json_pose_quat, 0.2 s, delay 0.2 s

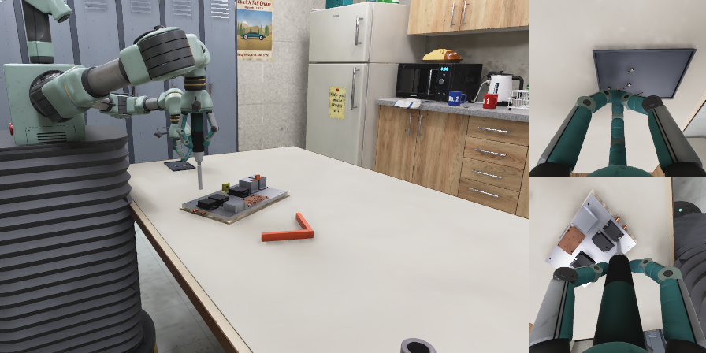R 384 -268 205, 3 1 -100, -65 76 -1, 26, tips 0 -22 145, 23 13 146, -11 10 144. L 503 233 46, 11 -1 -99, -46 89 -6, 0, tips 0 5 145, 4 -2 146, -6 -3 147. Base. Camera -10 -1335 421, 48 83 -27, 87 -50 1
{"right": {"position": [0.384, -0.268, 0.205], "rotation": [0.018, -0.345, 0.939, 0.000], "gripper": 0.026, "thumb": [0.000, -0.022, 0.145], "index": [0.023, 0.013, 0.146], "middle": [-0.011, 0.010, 0.144]}, "left": {"position": [0.503, 0.233, 0.046], "rotation": [0.051, -0.238, 0.970, -0.016], "gripper": 0.000, "thumb": [0.000, 0.005, 0.145], "index": [0.004, -0.002, 0.146], "middle": [-0.006, -0.003, 0.147]}, "base": [0.000, 0.000, 0.000]}

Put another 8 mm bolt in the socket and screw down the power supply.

{"right": {"position": [0.387, -0.262, 0.213], "rotation": [0.021, -0.348, 0.937, 0.010], "gripper": 0.011, "thumb": [0.001, 0.007, 0.128], "index": [-0.014, -0.009, 0.120], "middle": [0.020, -0.009, 0.116]}, "left": {"position": [0.501, 0.214, 0.067], "rotation": [0.049, -0.023, 0.998, -0.030], "gripper": 0.026, "thumb": [0.000, -0.014, 0.133], "index": [-0.021, 0.012, 0.126], "middle": [0.021, 0.012, 0.124]}}
